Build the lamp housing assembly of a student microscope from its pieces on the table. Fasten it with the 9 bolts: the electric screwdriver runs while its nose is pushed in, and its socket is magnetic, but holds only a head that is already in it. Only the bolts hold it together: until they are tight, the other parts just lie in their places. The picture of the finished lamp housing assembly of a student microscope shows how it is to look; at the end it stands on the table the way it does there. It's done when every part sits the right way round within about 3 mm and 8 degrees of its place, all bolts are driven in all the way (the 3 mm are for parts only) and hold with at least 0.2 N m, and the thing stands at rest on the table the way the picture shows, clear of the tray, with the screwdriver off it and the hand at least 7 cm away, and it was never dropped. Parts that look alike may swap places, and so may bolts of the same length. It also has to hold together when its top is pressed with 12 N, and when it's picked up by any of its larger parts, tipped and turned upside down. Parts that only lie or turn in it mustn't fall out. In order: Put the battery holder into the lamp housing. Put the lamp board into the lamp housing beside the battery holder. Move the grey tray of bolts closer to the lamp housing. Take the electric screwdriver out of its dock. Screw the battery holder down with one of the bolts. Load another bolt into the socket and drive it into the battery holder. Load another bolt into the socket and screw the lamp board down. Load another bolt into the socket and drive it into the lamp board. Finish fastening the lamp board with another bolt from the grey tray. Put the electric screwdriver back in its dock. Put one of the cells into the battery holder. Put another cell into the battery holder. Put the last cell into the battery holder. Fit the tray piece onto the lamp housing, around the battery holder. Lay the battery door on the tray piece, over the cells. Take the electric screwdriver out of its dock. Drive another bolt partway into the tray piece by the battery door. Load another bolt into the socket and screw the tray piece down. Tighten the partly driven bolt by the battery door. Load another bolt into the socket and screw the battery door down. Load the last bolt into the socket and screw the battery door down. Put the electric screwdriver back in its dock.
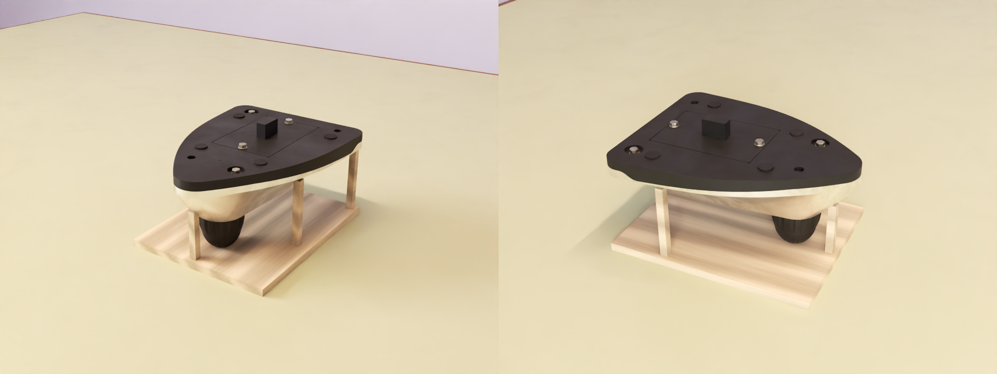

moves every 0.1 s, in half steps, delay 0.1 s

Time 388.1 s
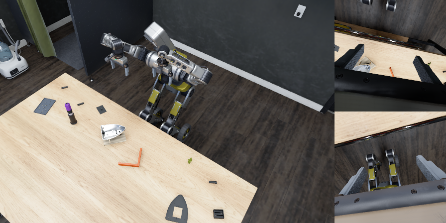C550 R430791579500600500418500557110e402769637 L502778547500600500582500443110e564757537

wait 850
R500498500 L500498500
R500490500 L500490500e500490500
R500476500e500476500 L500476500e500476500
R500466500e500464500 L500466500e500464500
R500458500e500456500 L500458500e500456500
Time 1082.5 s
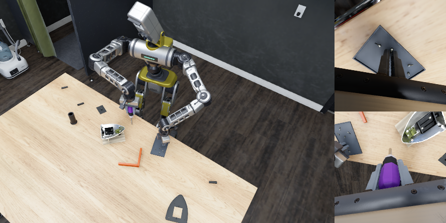C550 R455806501501600501402501518032e402748550 L508863482501600500528500404006e566777511

L500502500
L500502500500500500497
hold
hold
hold
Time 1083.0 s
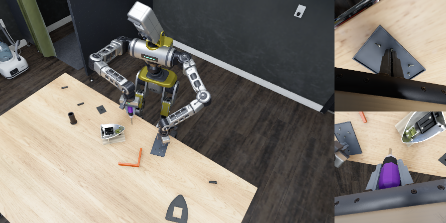C550 R455806501501600501402501518032e402748550 L508864482501600500528500404002e566777510

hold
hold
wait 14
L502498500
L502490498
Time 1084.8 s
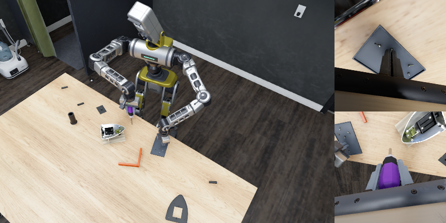C550 R455806501501600501402501518032e402748550 L508864482501600500528500404002e566778510

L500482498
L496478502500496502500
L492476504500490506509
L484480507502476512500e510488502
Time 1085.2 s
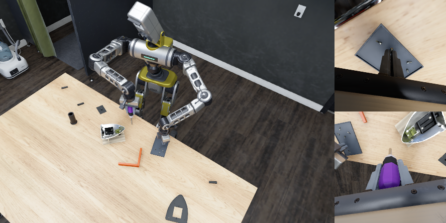C550 R455806501501600501402501518032e402748550 L507860482500600500530500405003e567776511

L474484509505462518500
L464490511507450524500
L457494516509440530500
L453494518513436531500
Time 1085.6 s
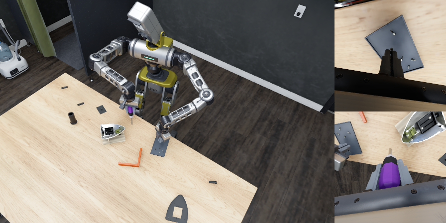C550 R455806501501600501402501518032e402748550 L502857483487599501554508416003e570775512

L455492518517436531500
L455494518521436533500
L455494516525436533500
L453492516531440533500e510512510
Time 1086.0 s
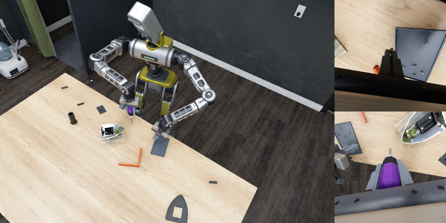C550 R455806501501600501402501518032e402748550 L491855487460592501583537459002e574779515

L455492516533442533500
L457492516537444532500
L457490518541446532500
L457490516543450532500
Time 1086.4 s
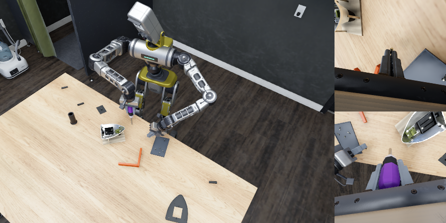C550 R455806501501600501402501518032e402748550 L482854491440580502580560504002e576783517

L457490518547452532500
L457490518551456532500
L457488516551458532500
L457488516555462532500
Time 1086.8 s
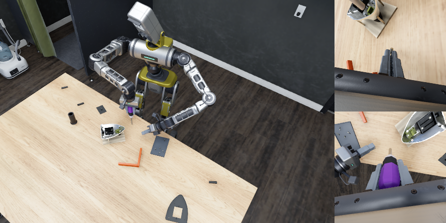C550 R455806501501600501402501518032e402748550 L472851494422562502553565554002e576790520

L457488518557466532500
L459490518559470532500
L461488518561474531500
L463488516557478530500
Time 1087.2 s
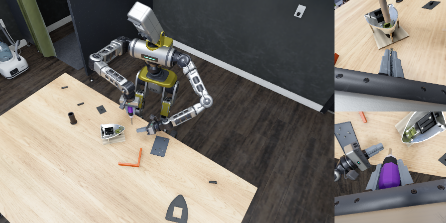C550 R455806501501600501402501518032e402748550 L461849498407538502517537591002e574801526

L467488513551482526500
L474492511541488520500e479546533
L482496507527492515500
L490498504514496507500e489522520
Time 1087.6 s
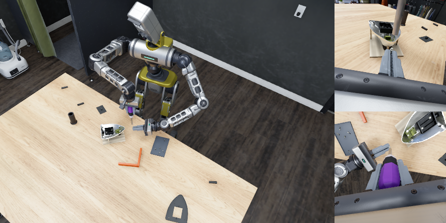C550 R455806501501600501402501518032e402748550 L455847501402520501502504600002e569812533

hold
hold
hold
hold
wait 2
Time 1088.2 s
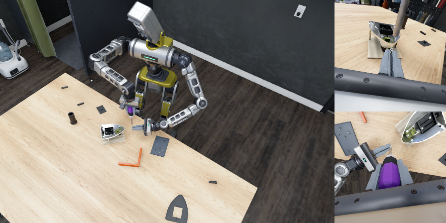C550 R455806501501600501402501518032e402748550 L454846501402518500500500600002e568815535

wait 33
R500502500
R500510502
R498520502
R498528500
